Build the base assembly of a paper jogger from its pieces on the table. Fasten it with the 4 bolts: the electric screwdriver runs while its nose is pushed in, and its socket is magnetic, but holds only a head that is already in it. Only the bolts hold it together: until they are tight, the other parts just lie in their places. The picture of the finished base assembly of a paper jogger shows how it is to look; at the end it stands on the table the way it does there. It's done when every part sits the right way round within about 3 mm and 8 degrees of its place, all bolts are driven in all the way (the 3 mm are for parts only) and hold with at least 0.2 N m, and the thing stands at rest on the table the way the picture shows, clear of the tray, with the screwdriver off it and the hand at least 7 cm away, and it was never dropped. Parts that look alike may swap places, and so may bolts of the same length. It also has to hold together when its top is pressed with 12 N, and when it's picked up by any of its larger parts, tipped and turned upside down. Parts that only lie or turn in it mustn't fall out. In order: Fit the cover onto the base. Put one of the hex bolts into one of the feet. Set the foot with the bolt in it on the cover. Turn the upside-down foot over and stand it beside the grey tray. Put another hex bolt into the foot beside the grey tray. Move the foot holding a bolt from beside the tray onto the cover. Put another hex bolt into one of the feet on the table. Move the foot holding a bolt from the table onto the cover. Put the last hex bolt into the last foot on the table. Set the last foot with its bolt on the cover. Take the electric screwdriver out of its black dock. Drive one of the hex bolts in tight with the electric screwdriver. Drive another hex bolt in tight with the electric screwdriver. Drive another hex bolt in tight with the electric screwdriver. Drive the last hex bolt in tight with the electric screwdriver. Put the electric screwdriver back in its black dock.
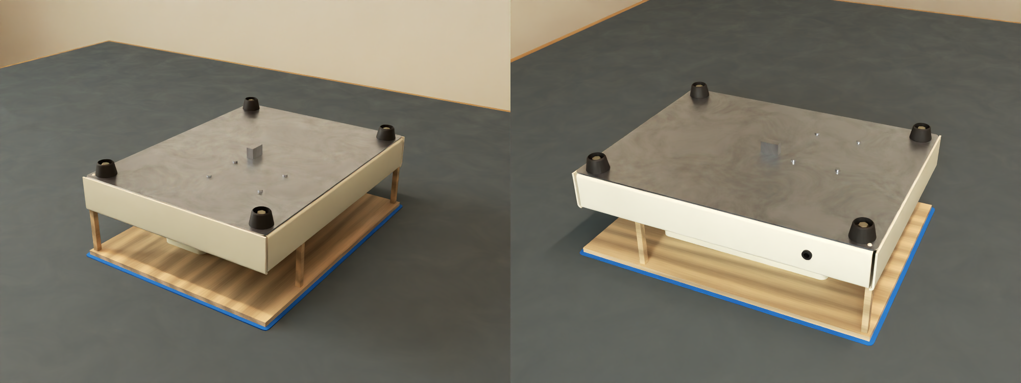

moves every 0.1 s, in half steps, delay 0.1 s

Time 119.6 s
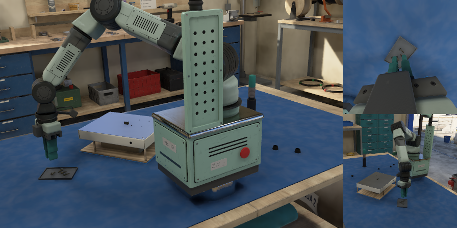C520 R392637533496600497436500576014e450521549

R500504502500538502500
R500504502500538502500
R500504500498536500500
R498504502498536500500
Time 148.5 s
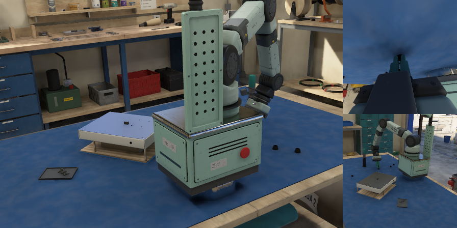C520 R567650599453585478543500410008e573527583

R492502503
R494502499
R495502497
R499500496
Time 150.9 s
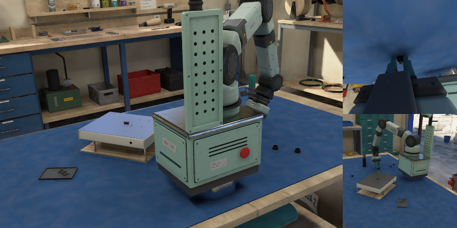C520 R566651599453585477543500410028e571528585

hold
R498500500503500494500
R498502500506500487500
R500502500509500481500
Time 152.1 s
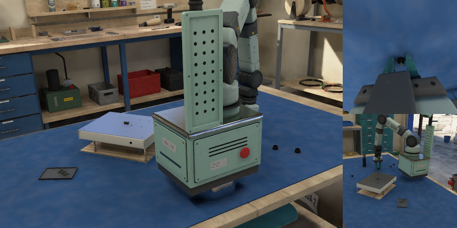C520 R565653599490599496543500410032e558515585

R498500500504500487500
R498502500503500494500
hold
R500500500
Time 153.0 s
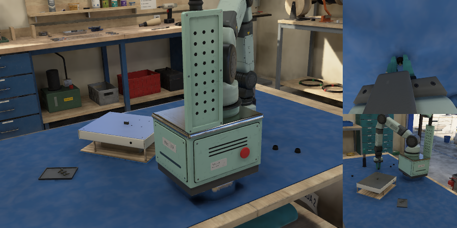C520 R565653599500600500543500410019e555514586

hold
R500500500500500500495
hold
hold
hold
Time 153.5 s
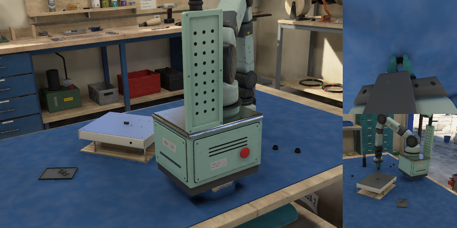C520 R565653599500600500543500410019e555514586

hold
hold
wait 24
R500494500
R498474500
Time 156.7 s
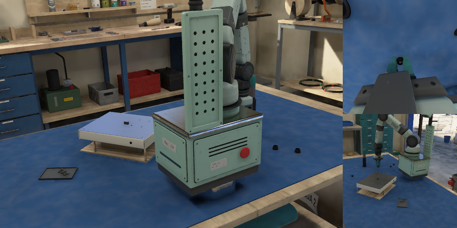C520 R560642600500600501543501410019e549506583

R404470505498498500500
R400480506498498500500
R398480508500498500500
R394482510500498500500
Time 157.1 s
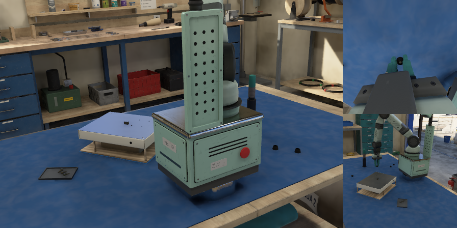C520 R539636601500600500545500411019e530499581

R397482516500498500500
R396484524
R395484529500498500500
R393482531
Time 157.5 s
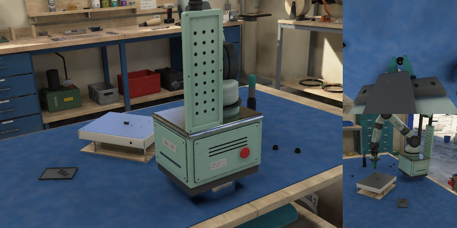C520 R516632605500600500546500411019e510497577

R397480532500498500500
R397482530500498502500
R395486527500498502500
R398488524500498500500
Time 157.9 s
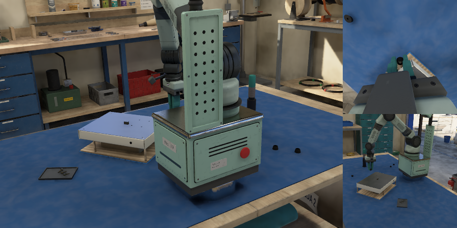C520 R496628610500600500547500412019e491498571

R394488525
R398490524502498500500
R398490522
R402490520500498502500
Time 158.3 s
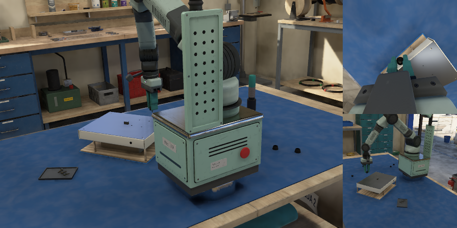C520 R471625616500600500548500413019e477503565

R400492520
R394490521500498500500
R394490519500496500500
R402492520
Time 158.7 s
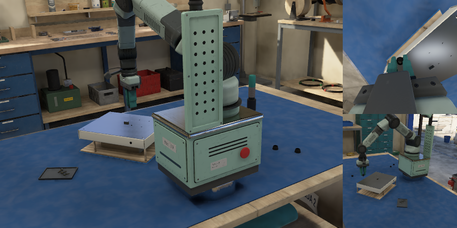C520 R452623620500600500549500413019e467509562

R418494521
R436494517
R451496511
R475498506
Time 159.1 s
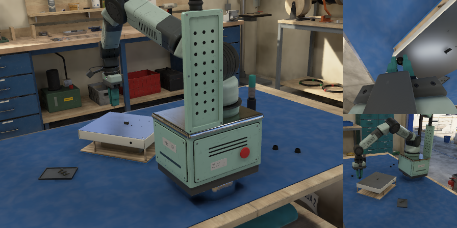C520 R432622624500600500551500414019e460518561

hold
hold
hold
hold
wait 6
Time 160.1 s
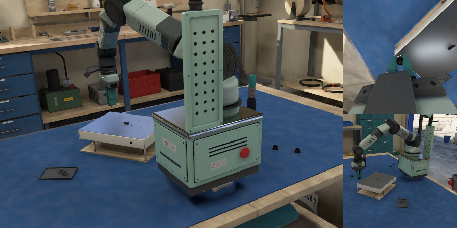C520 R430622624500600500551500414019e459519561

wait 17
R498508500
R495520497
R497524496
R498524498500498500500
R500518502
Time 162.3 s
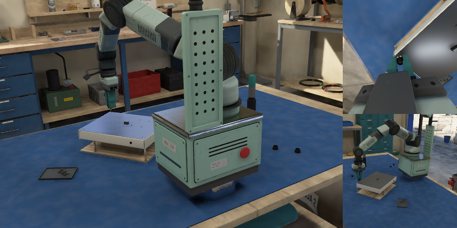C520 R430624624500600500551500414019e459521562

R500512500
R500508500
R500506498
R500504500
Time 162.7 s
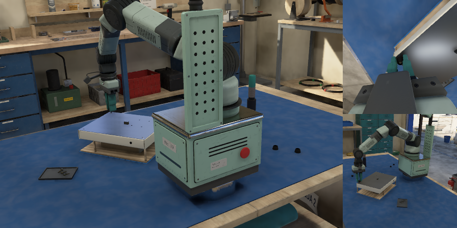C520 R430628624500600500551500414019e458523563

R502502500
hold
hold
hold
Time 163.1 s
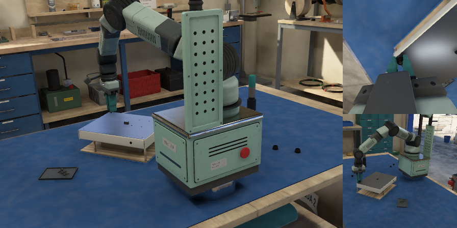C520 R430628624500600500551500414019e458523563

hold
hold
hold
hold
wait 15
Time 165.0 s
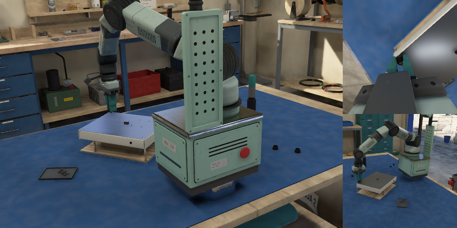C520 R430628624500600500551500414019e458523563

R498504500
R496506499
R498506500
R502504502
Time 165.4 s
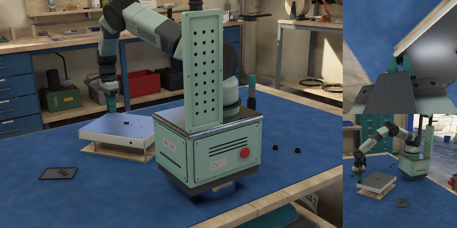C520 R430629623500600500551500414019e458524563

R506504503
R506502503
hold
hold
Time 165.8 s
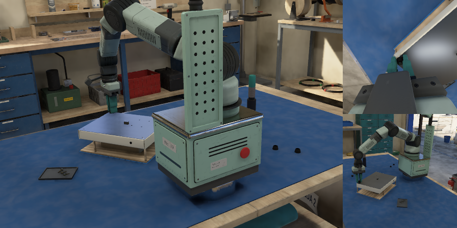C520 R431630624500600500551500414019e458524564

R498500498
R495500497
R495502497
R498504498500500500514
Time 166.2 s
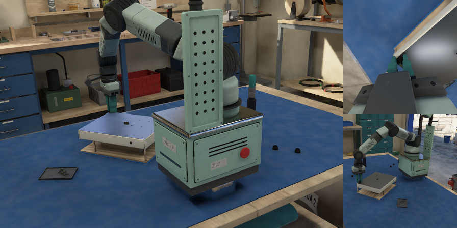C520 R430630624500600500551500414019e458524563

R500504500500500500511
hold
hold
hold
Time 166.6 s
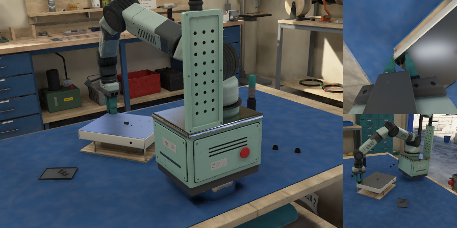C520 R430631623500600500551500414030e458524563

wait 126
R500492500
R498470498
R508454501502498498504
R543462516503492494500
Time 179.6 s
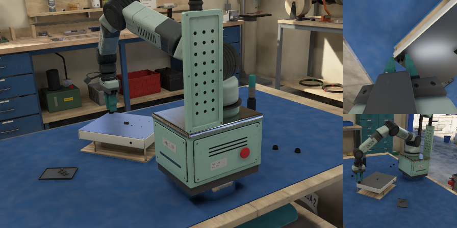C520 R430626623500600500552500414030e458523563

R579478533507486491500
R599500543507484489500
R599516543507484489500
R601524543509484489500
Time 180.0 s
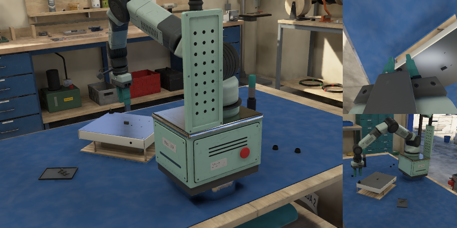C520 R446623631506600505560500420034e463517564

R600526541509482489500
R597528541509482491500
R601532543509484491500
R599534541509484491500
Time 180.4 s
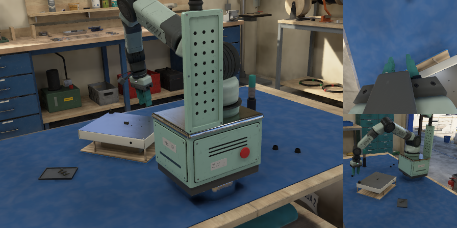C520 R465628639512599511569500427034e469518571

R596536537509482491500
R598536539511482490500
R594534540511484492500
R588530536509486493500
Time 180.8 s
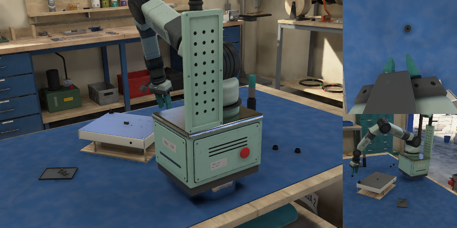C520 R489637649517596521578500438034e476521579

R583526533509486493500
R562520528507488495500
R543514520506494497500
R520506511
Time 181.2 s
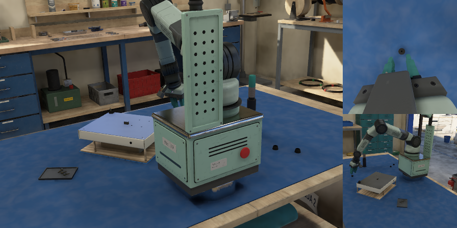C520 R504642655519594528584500445034e485524586

R506500503
hold
hold
R500500500
hold
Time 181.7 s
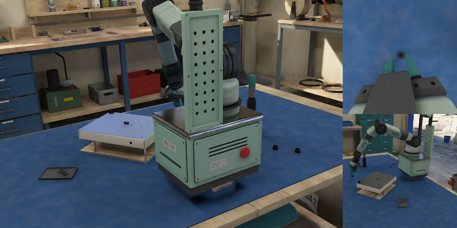C520 R506643656519594529584500445034e487525587

hold
hold
hold
hold
R500500500500498500500
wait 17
R500514502
R503536506
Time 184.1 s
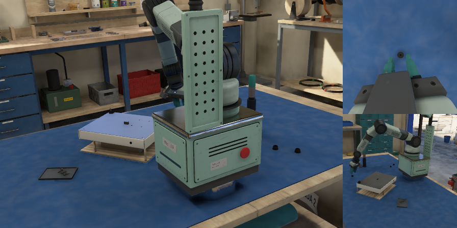C520 R506643656518594529584500446034e487525587

R503548504
R502544502
R500528500
hold
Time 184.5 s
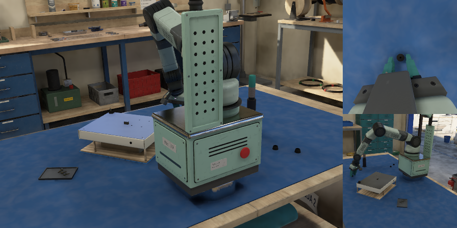C520 R506651657519594529584500446034e487532590

hold
R500500500500500500481
R500500500
hold
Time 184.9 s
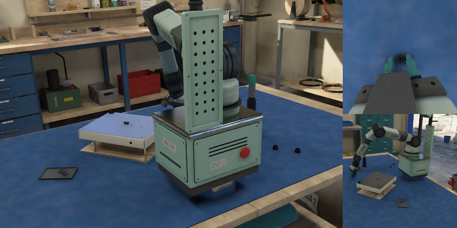C520 R506652657519594529584500446034e487533591

hold
hold
hold
R500500500500500500494
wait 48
R500482500
R497456496498498500500
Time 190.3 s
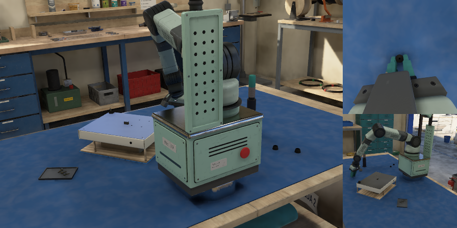C520 R506652657519594529584500446020e487533591

R485436478491494505500
R471426453483488510500
R458430433479484511500
R448442418477482511500
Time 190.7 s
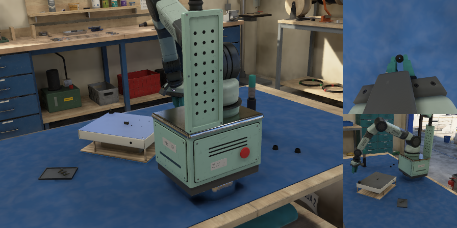C520 R502638650512597523587500451020e490520587

R446452413477482511500
R445456409477482511500
R447458408477484509500
R446454404475482509500
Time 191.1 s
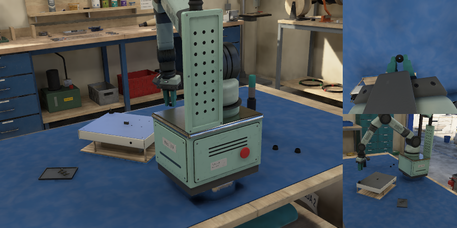C520 R491628631503600508593500463020e494506579

R448456402475482508500
R446462398475484508500
R444470399475482506500
R443476405475482506500
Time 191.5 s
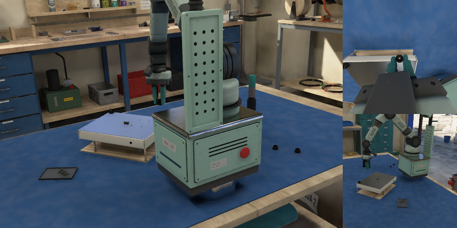C520 R480619610498600491597500475020e495496570

R443480407475484506500
R444482405475484506500
R445488407476482503500
R440494403476482503500
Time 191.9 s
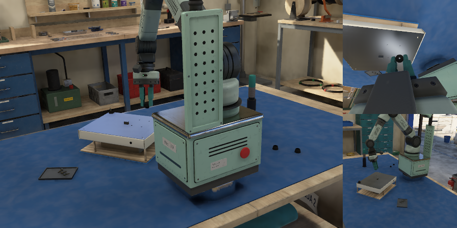C520 R470615593497597475599500486020e493492565

R438500402474482502500
R442504401474484502500
R448510404476484501500
R450516404476482499500
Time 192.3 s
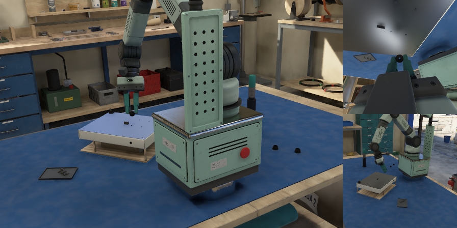C520 R456615569500590456600500501020e487493563

R451520406476482499500
R451524408475484497500
R451532410475484497500
R451540406475482497500
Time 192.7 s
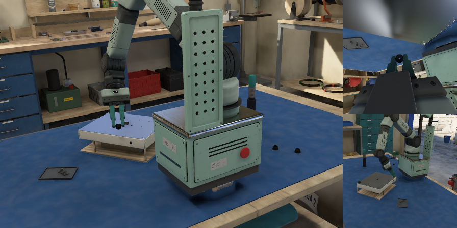C520 R446620549509581441599499514020e478500564

R453544410475484497500
R454546413475484495500
R454550417477484495500
R457556419477482493500
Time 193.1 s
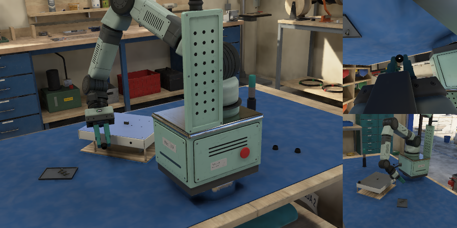C520 R435630530520568429596500527020e464516565

R461558425479484493500
R466560426479484493500
R474556445483488494500
R483552466487492496500
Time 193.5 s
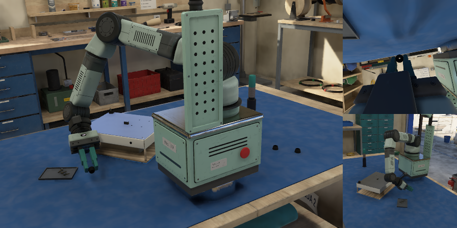C520 R428642513533555423592500539020e451537561

R492542485492494497500
R497532494496498501514
R500518500500500500508
hold
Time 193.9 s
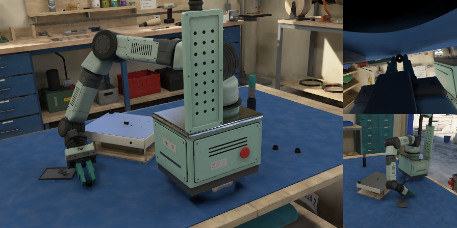C520 R426650510536550421591500542021e447551558

R500502500
hold
R500502500506500503500
R500500500513500506500
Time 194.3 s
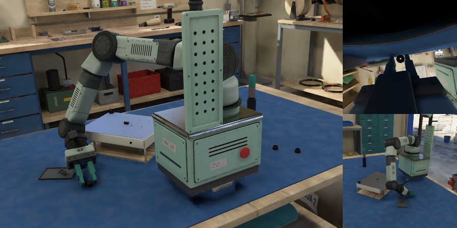C520 R426651510536551422591500542028e447551558

R500500500522500511500
R498502500528500512500
R498502498532500514500
R500500498532500514500
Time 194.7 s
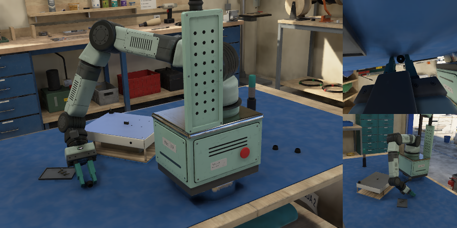C520 R426651510532566432591500542028e446542555

R500502498532500514500
R500504500534500515500
R500504500534500515500
R500502500532500516500
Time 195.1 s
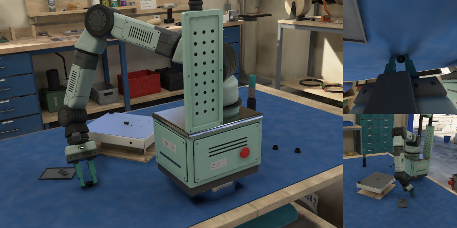C520 R426652510524582448591500542028e446530547

R500502500532500516500
R500502500534500513500
R502504500534500513500
R502504500532498514500
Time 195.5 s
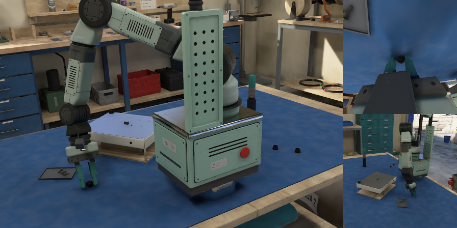C520 R426652510513595472591500542028e445520533

R502504498532498514500
R500504498532500516500
R502504500532500516500
R502500500534500513500
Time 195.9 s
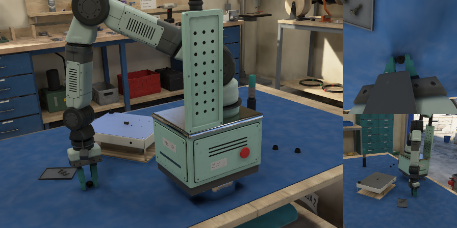C520 R426653510502600496591500542028e444516514

R502498500532500514500
R500498498528500512500
R500500498521500509500
R500500498517500508500
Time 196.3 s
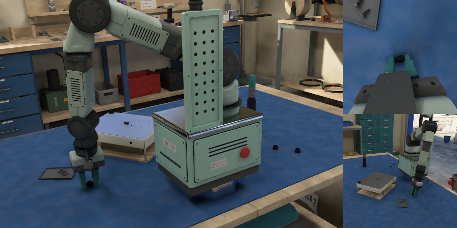C520 R426653509492598517591500542028e447516490

R500498500511500505500
hold
R500500500502500500500
R500502500500500500487
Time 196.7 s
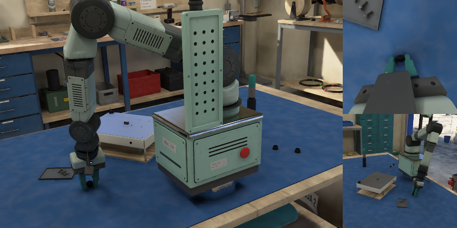C520 R426653509489597523591500542028e449518480

R500500500500500500500
hold
R500500500
hold
